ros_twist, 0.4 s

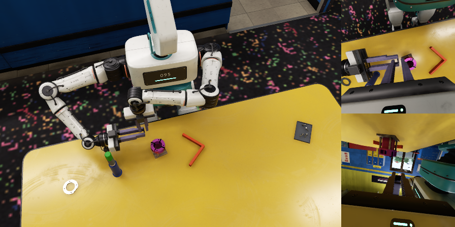R 316 -152 130, -3 100 0, -100 -3 0, 20. L 315 -143 161, 0 0 -100, -3 100 0, 22. Base. Camera 1045 -69 1379, -54 5 -84, 16 99 -5

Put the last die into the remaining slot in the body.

right_twist: {linear: {x: 0.000, y: 0.000, z: 0.000}, angular: {x: 0.00, y: 0.00, z: 0.00}}
right_gripper: {position: 0.017}
left_twist: {linear: {x: 0.000, y: 0.000, z: -0.010}, angular: {x: 0.00, y: 0.00, z: 0.00}}
left_gripper: {position: 0.022}
cmd_vel: {linear: {x: 0.000, y: 0.000}, angular: {z: 0.000}}
